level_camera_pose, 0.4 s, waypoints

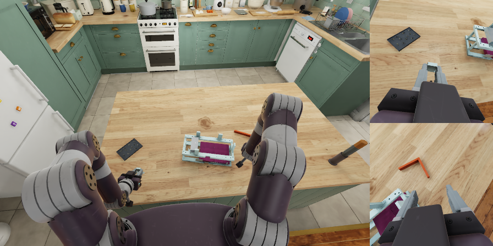R 377 771 450, 42 77 49, 77 0 -64, 74. L -243 795 337, 10 64 76, 99 0 -13, 22. Base. Camera 934, 0 76 65, 100 0 0
R594693363542577549577500436074 L439699334510564576599500487022 B500500500

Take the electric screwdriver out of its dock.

R595693363541577549577500436074 L440699334510565576599500487020 B501377500
